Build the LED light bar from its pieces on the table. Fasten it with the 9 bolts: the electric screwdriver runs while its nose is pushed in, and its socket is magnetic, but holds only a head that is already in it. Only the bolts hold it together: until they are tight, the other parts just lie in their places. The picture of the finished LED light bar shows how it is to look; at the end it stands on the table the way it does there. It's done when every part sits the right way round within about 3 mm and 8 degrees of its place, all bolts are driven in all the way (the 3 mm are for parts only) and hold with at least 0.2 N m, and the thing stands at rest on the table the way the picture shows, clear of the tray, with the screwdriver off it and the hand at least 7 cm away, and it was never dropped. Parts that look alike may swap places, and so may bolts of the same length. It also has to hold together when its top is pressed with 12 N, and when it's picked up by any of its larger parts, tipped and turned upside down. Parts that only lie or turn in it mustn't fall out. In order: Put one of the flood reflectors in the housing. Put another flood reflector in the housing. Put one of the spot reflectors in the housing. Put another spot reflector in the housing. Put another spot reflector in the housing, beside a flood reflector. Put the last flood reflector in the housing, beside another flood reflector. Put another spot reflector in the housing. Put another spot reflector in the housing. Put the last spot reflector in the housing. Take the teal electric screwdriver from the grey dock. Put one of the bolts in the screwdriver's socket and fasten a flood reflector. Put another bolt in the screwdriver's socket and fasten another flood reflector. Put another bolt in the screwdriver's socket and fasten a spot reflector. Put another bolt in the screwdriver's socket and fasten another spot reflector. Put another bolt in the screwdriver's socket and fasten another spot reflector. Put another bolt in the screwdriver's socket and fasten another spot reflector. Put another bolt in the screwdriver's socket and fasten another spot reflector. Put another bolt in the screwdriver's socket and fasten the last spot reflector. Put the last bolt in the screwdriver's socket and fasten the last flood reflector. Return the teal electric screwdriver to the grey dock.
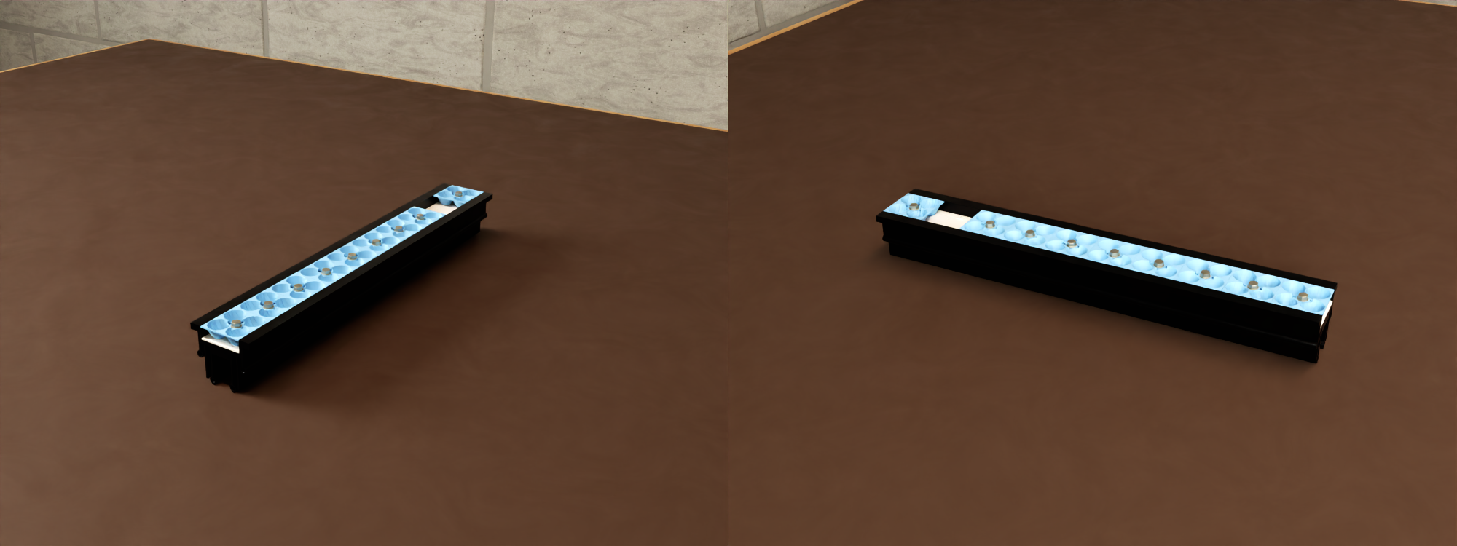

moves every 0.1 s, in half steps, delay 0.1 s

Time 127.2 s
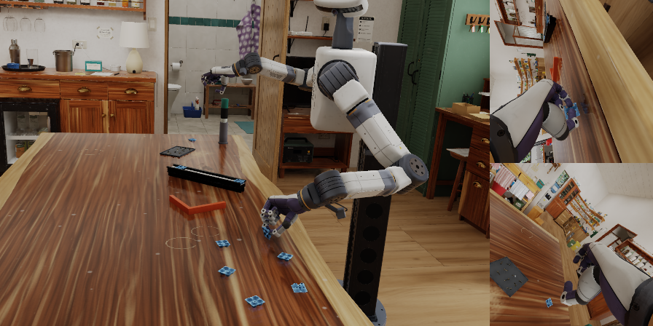C516 R467576798456588518411454505026t516519606i517576607m506544574r490540566l479539560e580564830 L522638564436572472541500409000t518463606i519443607m506456566r490458559l478460553e624603603

L502502499490528524500
L502502499491524521500
L500502497496514512500
hold
L498500501500500500500
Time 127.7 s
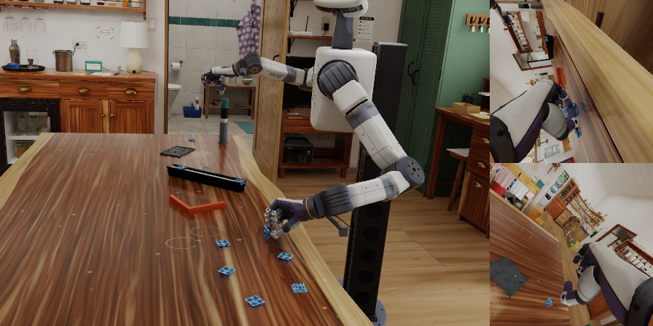C516 R467576798456588518411454505026t516519606i517576607m506544574r490540566l479539560e580564830 L522638564422560480525500403000t518463606i519443607m506456566r490458559l478460553e622605603

hold
L500500500
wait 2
L500502500
L500506500
L502508499
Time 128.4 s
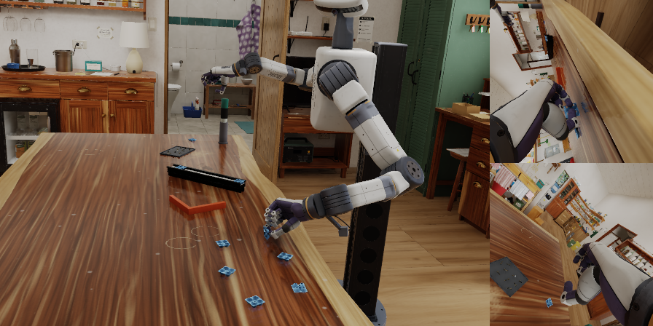C516 R467576798456588518411454505026t516519606i517576607m506544574r490540566l479539560e580564830 L522639564423560480525500403000t518463606i519443607m506456566r490458559l478460553e622605603

L502506499
L500506500
L497506500
L500500500t500497499
L498498501
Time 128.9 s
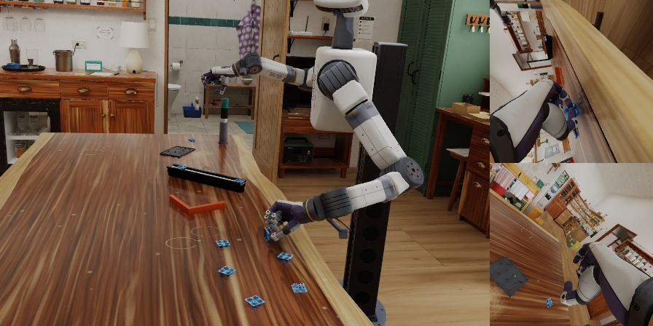C516 R467576798456588518411454505026t516519606i517576607m506544574r490540566l479539560e580564830 L522640564423560480525500403000t518463606i519443607m506456566r490458559l478460553e622606603

hold
hold
hold
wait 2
L502502499
L506504501
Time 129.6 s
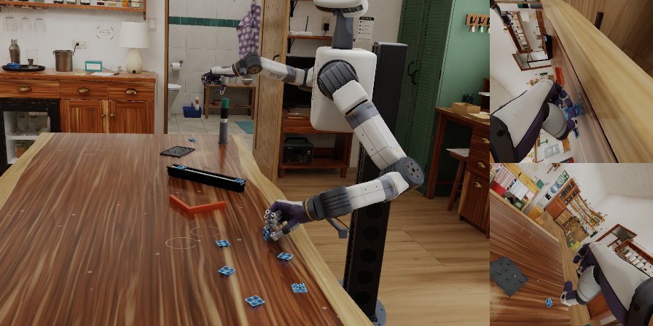C516 R467576798456588518411454505026t516519606i517576607m506544574r490540566l479539560e580564830 L522640564423560480525500403000t518463606i519443607m506456566r490458559l478460553e622606604

L510504503
L510504503
L507506503
L506506501t500498499
L504502502t500500499i500501500
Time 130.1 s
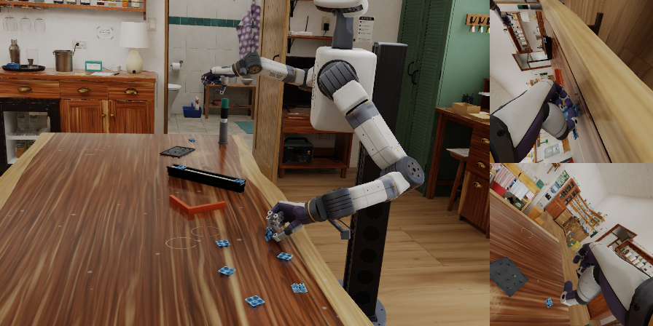C516 R467576798456588518411454505026t516519606i517576607m506544574r490540566l479539560e580564830 L524641564423560480525500403000t518462606i519443607m506456566r490458559l478460553e623605605

L504500502t500503501i500497501m500500501r500500501l500500501
L507498503t500506501i499495501m500500502r500500502l500500502
L512498504
L518498504i499497500m500500502r500500502
L523496505t499505500i499496500m500500502r500500502l500500502
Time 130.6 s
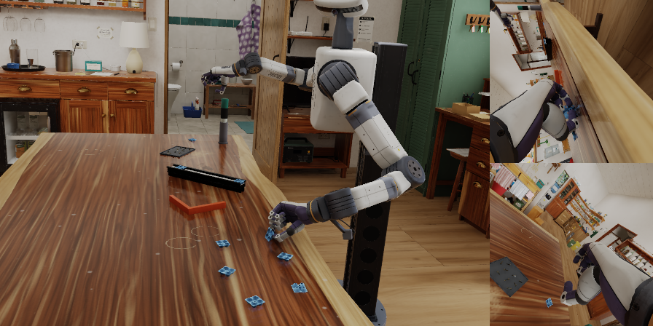C516 R467576798456588518411454505026t516519606i517576607m506544574r490540566l479539560e580564830 L525641565423560480525500403003t518466606i518440607m506456567r490458561l478460555e624605606

L529492506m500500502
L531486510t499505500i499496500m500500502r500500502
L527472507t499511501i499488500m500500502r500500502l500500502
L521458505m500501505
L511466502t499509502i499491500r500502503l501501503
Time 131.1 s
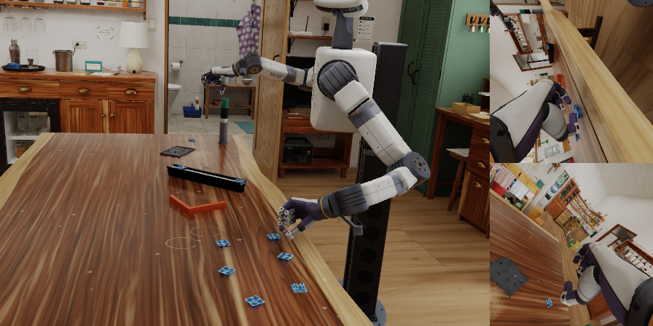C516 R467576798456588518411454505026t516519606i517576607m506544574r490540566l479539560e580564830 L533638567423560480526500403013t517473606i517433608m506456570r490458563l478460557e629603610

L503486500t499504500r500502502
Lt500502499
hold
L500500500
hold
hold
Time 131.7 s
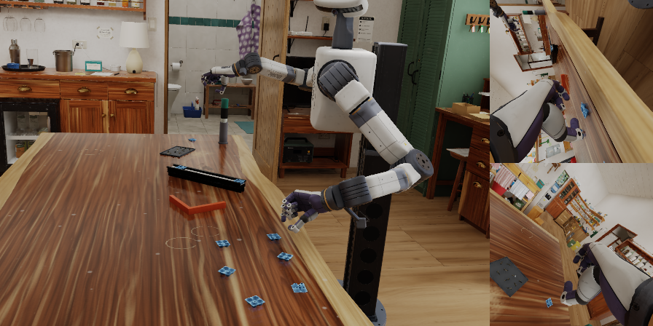C516 R467576798456588518411454505026t516519606i517576607m506544574r490540566l479539560e580564830 L534633567423560480525500403026t517482606i516425608m506457574r490460566l479461560e631601610

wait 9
L496498501502500496500
L488496501503496490500
L474494501509492479500
L458492503516486467500
L443492503522484455500
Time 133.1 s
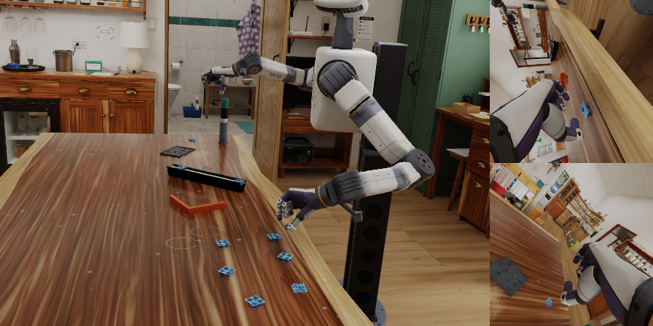C516 R467576798456588518411454505026t516519606i517576607m506544574r490540566l479539560e580564830 L529633567433572480531502405026t517482606i516425608m506457574r490460566l479461560e629599602

L438492502523480449500
L437492501523480447500
L437494501525478445500
L436496499525478445500
L440498499523480449500
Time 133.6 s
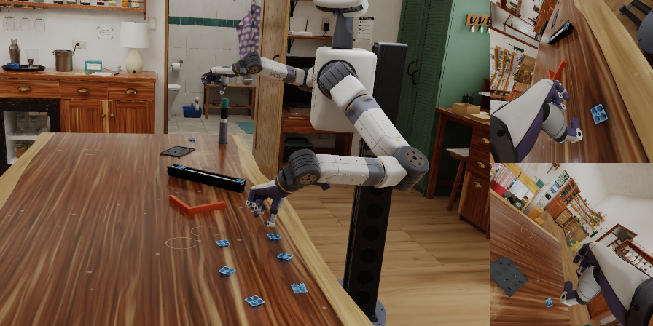C516 R467576798456588518411454505026t516519606i517576607m506544574r490540566l479539560e580564830 L515632568477597490549503413026t517482606i516425608m506457574r490460566l479461560e610590575

L450496499518484460500
L466496497513488474500
L483498497507494485500
hold
L500500500502500499500
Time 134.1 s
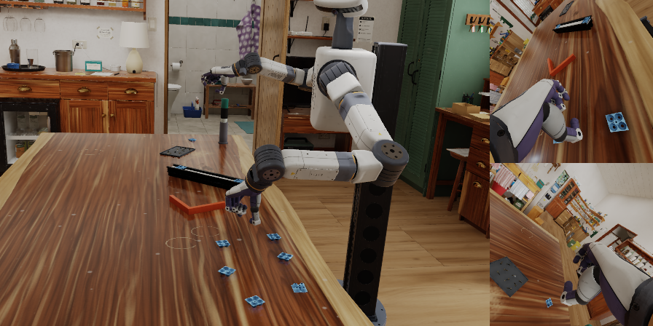C516 R467576798456588518411454505026t516519606i517576607m506544574r490540566l479539560e580564830 L508632568500600500557500418026t517482606i516425608m506457574r490460566l479461560e597585566

hold
L500500500
hold
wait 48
L501500502499494496500
L503502500497486490500e501486492
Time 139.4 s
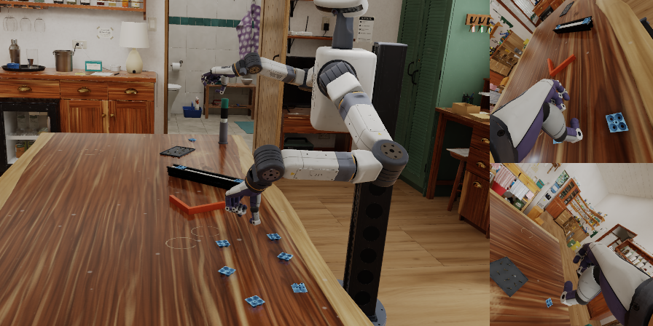C516 R467576798456588518411454505026t516519606i517576607m506544574r490540566l479539560e580564830 L508632568500600500557500418026t517482606i516425608m506457574r490460566l479461560e597585566

L506504501495474479500
L507504500493462466500
L506504498490452458500
L505504497490448455500
L509506499490446455500
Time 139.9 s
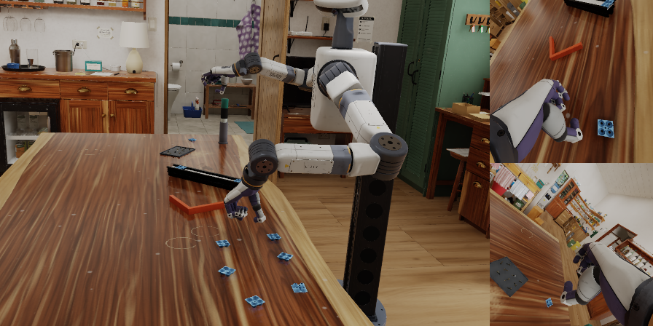C516 R467576798456588518411454505026t516519606i517576607m506544574r490540566l479539560e580564830 L510633567527596498576478439026t517482606i516425608m506457574r490460566l479461560e595580562

L510508497489444457500
L512508499485442462500
L513506498483440466500
L513506498479440471500
L513506498477440475500
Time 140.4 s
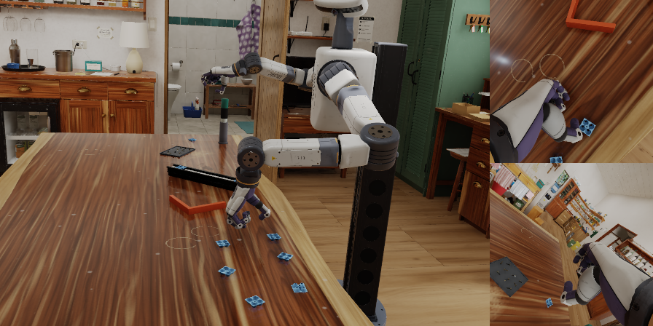C516 R467576798456588518411454505026t516519606i517576607m506544574r490540566l479539560e580564830 L515634567557582510582445486026t517482606i516425608m506457574r490460566l479461560e588572558

L515506497473438480500
L517504496471436484500e499488496
L517504496470436489500
L518504497468438493500
L518504497466438497500
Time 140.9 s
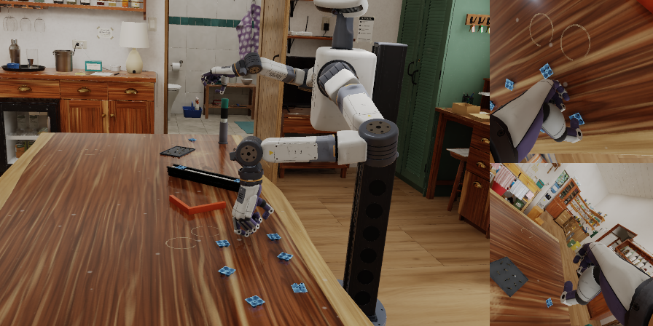C516 R467576798456588518411454505026t516519606i517576607m506544574r490540566l479539560e580564830 L519635567559577524564437544026t517482606i516425608m506457574r490460566l479461560e587569556

L516502498467438502500
L516502498467438506500
L518502497467440512500
L519502499467440516500e526518513
L520502500465440520500
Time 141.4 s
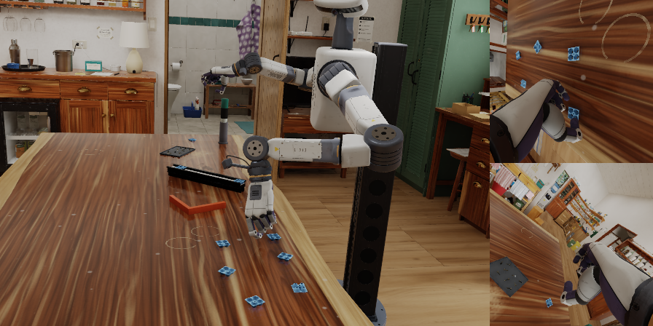C516 R467576798456588518411454505026t516519606i517576607m506544574r490540566l479539560e580564830 L523636566536589527525463589026t517482606i516425608m506457574r490460566l479461560e593574559

L521500502465442523500
L520500503466444524500
L520502503466444524500
L520504503467444523500e507532520
L515510504474456519500
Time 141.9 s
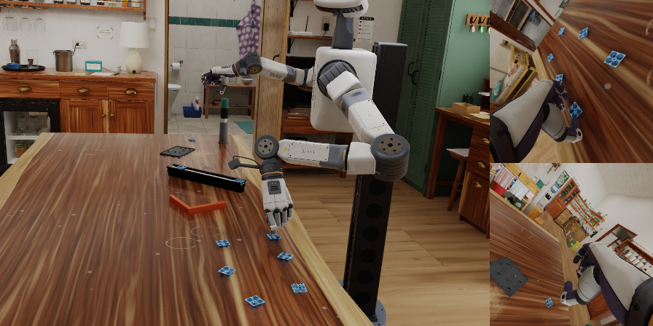C516 R467576798456588518411454505026t516519606i517576607m506544574r490540566l479539560e580564830 L527637566506600508480494598026t517482606i516425608m506457574r490460566l479461560e599582565

L510516503484472512500
L504518502491486504500
L501516502
L500510500500500500500
hold
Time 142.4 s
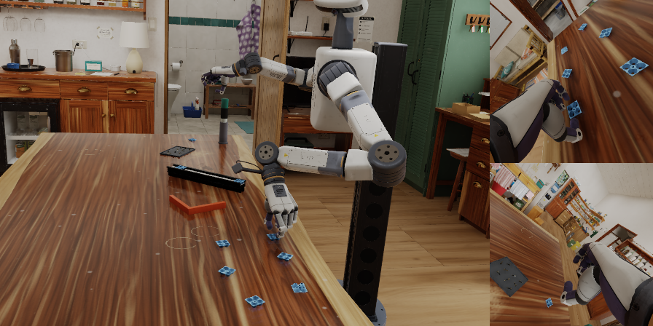C516 R467576798456588518411454505026t516519606i517576607m506544574r490540566l479539560e580564830 L528640567500600499467501594026t517482606i516425608m506457574r490460566l479461560e598586567

hold
hold
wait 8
L500502500
L500506500
L499510498
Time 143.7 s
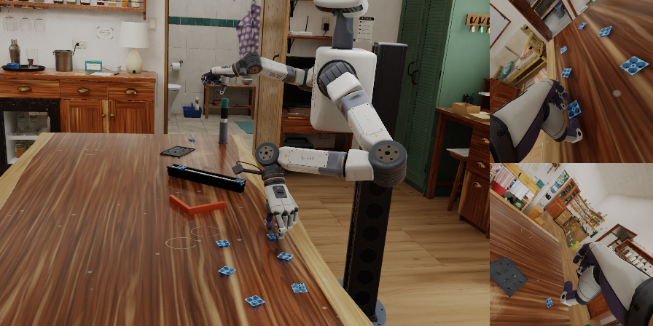C516 R467576798456588518411454505026t516519606i517576607m506544574r490540566l479539560e580564830 L528641567500600500467500595026t517482606i516425608m506457574r490460566l479461560e599586567

L500510497
L502510499
L503510498
L502510499
L502508499
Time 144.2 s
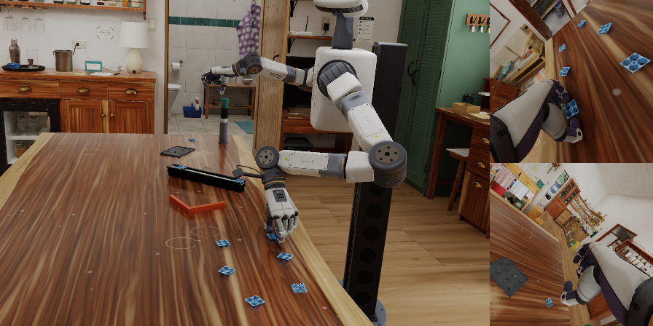C516 R467576798456588518411454505026t516519606i517576607m506544574r490540566l479539560e580564830 L528644566500600500467500595026t517482606i516425608m506457574r490460566l479461560e599586567

L502508499
L502510499
L500500500
hold
hold
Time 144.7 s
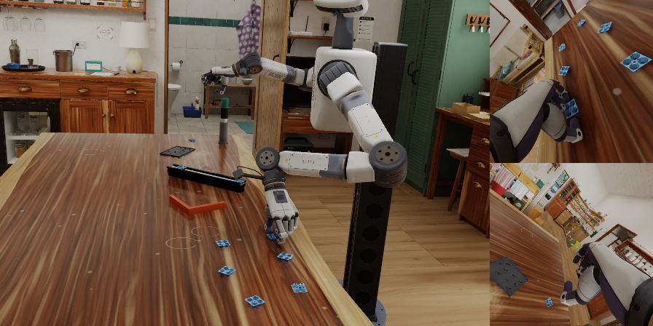C516 R467576798456588518411454505026t516519606i517576607m506544574r490540566l479539560e580564830 L529644566500600500467500594026t517482606i516425607m506457574r490460566l479461560e599587568

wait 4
Li500501501
L500500500t500499500i500501500
L500498500t500496499i501504499m500500498r500500498l500500498
L500498500t500494499i501506498m500500497r500500497
Lt500494499i501506498m500500497r500500497l501500497
Lt500495499i500504499m500500497r500500497l501499497
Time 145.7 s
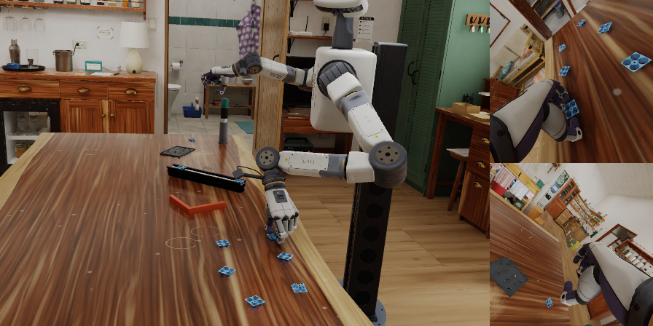C516 R467576798456588518411454505026t516519606i517576607m506544574r490540566l479539560e580564830 L529644566500600500467500594021t516479606i517428607m506457573r490460564l479461558e599587568

Lt500496500i500503500m500500497r500500497
Lt500496500i500503500m500500497r500500497l500500498
Lt501496500i501504500m500500497r500500497l500500498
Lt501496499i501504499m500500497l500500498
Lt501498500i500503501m500500497r500499497l500499498
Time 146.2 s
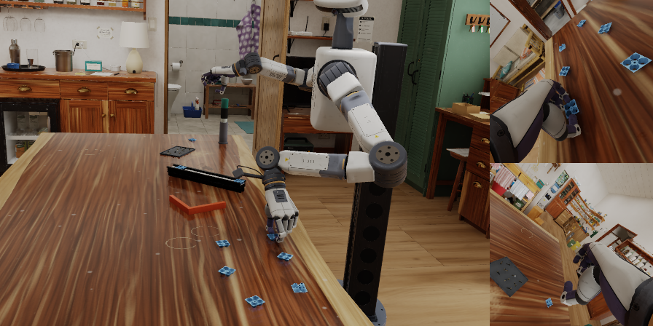C516 R467576798456588518411454505026t516519606i517576607m506544574r490540566l479539560e580564830 L529643566500600500467500594014t516474606i517433606m506457568r490460560l479460555e599587568

Li500502500m500499498r500499499
Lr499498500
Lm500500501l500500501
hold
Lr500500501
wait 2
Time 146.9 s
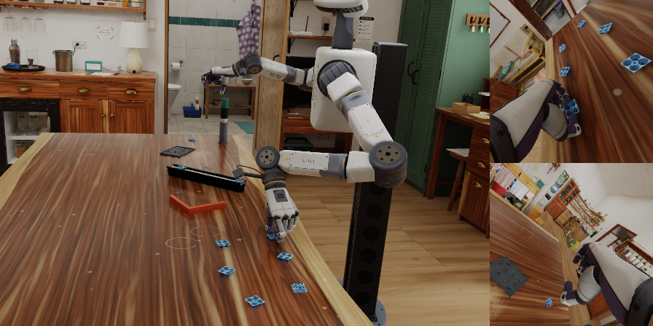C516 R467576798456588518411454505026t516519606i517576607m506544574r490540566l479539560e580564830 L529643566500600500467500595013t517473606i517433607m506456567r490458560l478459554e599587568

hold
hold
hold
Lt500498499
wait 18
L500500500
L500498500i500503499
L498488504t500498500i501504499r500500499
L495470511500502500500i501504499m500499499l500500499
L487448524500506500500t500497499m500499498r500499498e478478479
L478426538500508500500i500504499e447430447
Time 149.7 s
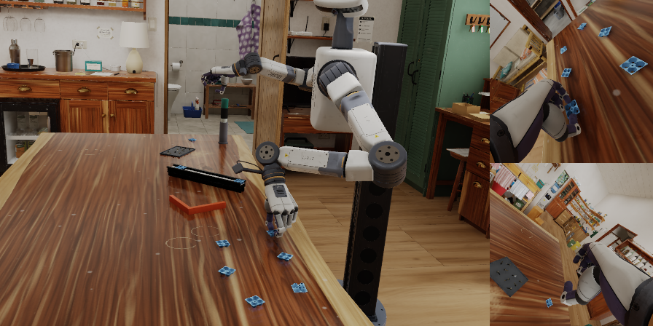C516 R467576798456588518411454505026t516519606i517576607m506544574r490540566l479539560e580564830 L528639568500600500468500595013t517473606i518434607m506456566r490458559l478459553e599586567

L468422548500510500500e414396431
L458434555502512499500e393394439
L456456551502512499500t500497499e394418462
L456476541502512499500
L462488529502508499500e425452492
